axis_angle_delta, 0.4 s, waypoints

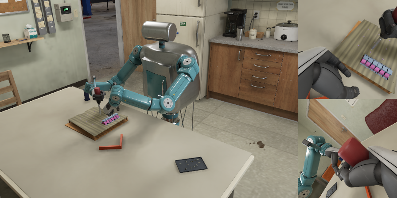R 483 -84 229, -50 87 -1, 87 49 -9, 0, tips 34 65 101, 20 38 67, 6 38 66. L 510 35 178, -66 -34 -68, -74 44 50, 14, tips 15 -26 124, 15 -68 125, 7 -44 74. Base. Camera 1224 1212 899, -58 -69 -43, -76 65 -3

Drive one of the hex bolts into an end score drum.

right position: -0.2 0.4 -3.0; rotation: -0.78 -0.62 0.00 0.3; thumb: -0.1 0.3 -0.2; index: 0.1 0.9 -1.0; middle: 0.0 0.8 -0.8
left position: 0.0 0.0 0.0; gripper: 1.4; thumb: 0.0 0.0 0.0; index: 0.0 0.0 0.0; middle: 0.0 0.0 0.0
